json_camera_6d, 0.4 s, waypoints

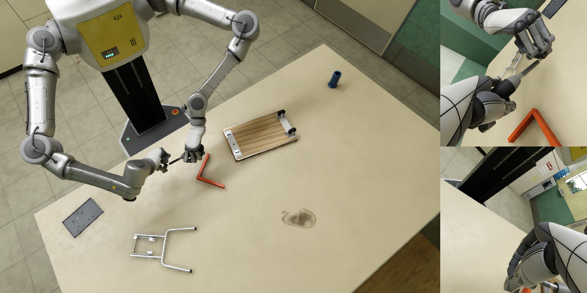R -228 81 1157, 42 40 82, -8 -88 47, 0, tips 19 45 123, 20 56 124, 7 47 74, -11 44 66. L -84 37 1147, 31 62 72, 43 -77 47, 0, tips 25 -81 121, 25 -85 103, 5 -58 90, -12 -46 81. Base. Camera 1894, -5 -47 -88
{"right": {"position": [-0.228, 0.081, 1.157], "rotation": [-0.906, 0.258, 0.334, -0.076, -0.879, 0.472], "gripper": 0.000, "thumb": [0.019, 0.045, 0.123], "index": [0.020, 0.056, 0.124], "middle": [0.007, 0.047, 0.074], "ring": [-0.011, 0.044, 0.066]}, "left": {"position": [-0.084, 0.037, 1.147], "rotation": [-0.847, -0.169, 0.503, 0.433, -0.768, 0.472], "gripper": 0.000, "thumb": [0.025, -0.081, 0.121], "index": [0.025, -0.085, 0.103], "middle": [0.005, -0.058, 0.090], "ring": [-0.012, -0.046, 0.081]}, "base": [0.000, 0.000, 0.000]}

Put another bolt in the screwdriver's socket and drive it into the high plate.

{"right": {"position": [-0.226, 0.080, 1.156], "rotation": [-0.904, 0.269, 0.333, -0.085, -0.875, 0.477], "gripper": 0.000, "thumb": [0.019, 0.048, 0.121], "index": [0.021, 0.053, 0.122], "middle": [0.007, 0.047, 0.074], "ring": [-0.011, 0.045, 0.066]}, "left": {"position": [-0.084, 0.037, 1.146], "rotation": [-0.848, -0.170, 0.501, 0.433, -0.767, 0.474], "gripper": 0.000, "thumb": [0.029, -0.095, 0.110], "index": [0.024, -0.079, 0.102], "middle": [0.005, -0.058, 0.087], "ring": [-0.012, -0.047, 0.078]}, "base": [0.000, 0.000, 0.000]}
